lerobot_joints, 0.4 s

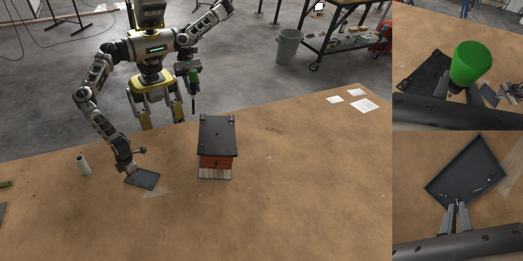R joints 73 43 -87 59 -96 76 -88, 545 -345 41, 0 0 -100, 97 26 0, 8. L joints 133 17 -113 106 -106 60 87, 520 0 389, 78 -13 -61, -17 -99 0, 29. Torso joints 397. Base. Camera 1238 -380 960, -62 34 -71, 48 88 0
{"right_j1.pos": 72.6, "right_j2.pos": 42.7, "right_j3.pos": -87.1, "right_j4.pos": 59.5, "right_j5.pos": -96.2, "right_j6.pos": 76.0, "right_j7.pos": -87.7, "right_grip.pos": 7, "left_j1.pos": 133.3, "left_j2.pos": 17.4, "left_j3.pos": -113.0, "left_j4.pos": 105.7, "left_j5.pos": -106.1, "left_j6.pos": 60.4, "left_j7.pos": 87.0, "left_grip.pos": 26, "t1.pos": 396.8, "forward.pos": 0.0, "left.pos": 0.0, "turn_left.pos": 0.0}

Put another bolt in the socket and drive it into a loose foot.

{"right_j1.pos": 72.6, "right_j2.pos": 42.8, "right_j3.pos": -87.1, "right_j4.pos": 59.6, "right_j5.pos": -96.3, "right_j6.pos": 75.9, "right_j7.pos": -87.7, "right_grip.pos": 8, "left_j1.pos": 132.8, "left_j2.pos": 13.7, "left_j3.pos": -111.4, "left_j4.pos": 101.9, "left_j5.pos": -104.9, "left_j6.pos": 61.3, "left_j7.pos": 86.6, "left_grip.pos": 0, "t1.pos": 397.0, "forward.pos": -0.1, "left.pos": 0.0, "turn_left.pos": 0.0}
